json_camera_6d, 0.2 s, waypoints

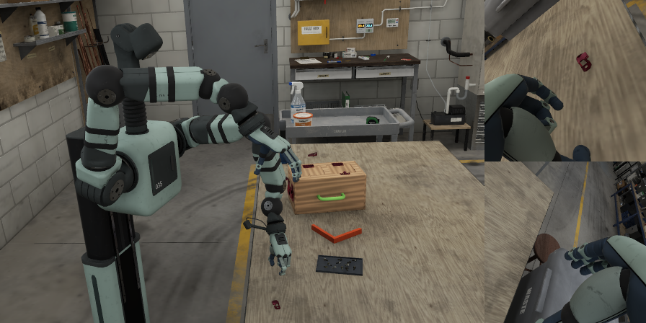R 81 27 1133, 5 94 35, 92 9 -37, 81, tips 13 -10 103, 18 89 104, 3 89 105, -11 90 102. L 107 343 1525, -7 95 29, -38 -30 88, 30, tips 13 -10 92, 13 -69 93, 5 -37 62, -9 -34 55. Base. Camera 892, -5 -94 -34
{"right": {"position": [0.081, 0.027, 1.133], "rotation": [0.377, -0.337, 0.863, 0.925, 0.089, -0.370], "gripper": 0.081, "thumb": [0.013, -0.010, 0.103], "index": [0.018, 0.089, 0.104], "middle": [0.003, 0.089, 0.105], "ring": [-0.011, 0.090, 0.102]}, "left": {"position": [0.107, 0.343, 1.525], "rotation": [-0.922, 0.045, -0.385, -0.380, -0.297, 0.876], "gripper": 0.030, "thumb": [0.013, -0.010, 0.092], "index": [0.013, -0.069, 0.093], "middle": [0.005, -0.037, 0.062], "ring": [-0.009, -0.034, 0.055]}, "base": [0.000, 0.000, 0.000]}

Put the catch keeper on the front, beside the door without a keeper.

{"right": {"position": [0.082, 0.027, 1.134], "rotation": [0.377, -0.336, 0.863, 0.925, 0.089, -0.369], "gripper": 0.081, "thumb": [0.013, -0.010, 0.103], "index": [0.018, 0.089, 0.104], "middle": [0.003, 0.089, 0.105], "ring": [-0.011, 0.090, 0.102]}, "left": {"position": [0.109, 0.361, 1.476], "rotation": [-0.926, -0.106, -0.362, -0.315, -0.307, 0.898], "gripper": 0.027, "thumb": [0.013, -0.013, 0.090], "index": [0.013, -0.067, 0.093], "middle": [0.005, -0.037, 0.059], "ring": [-0.009, -0.034, 0.053]}, "base": [0.000, 0.000, 0.000]}
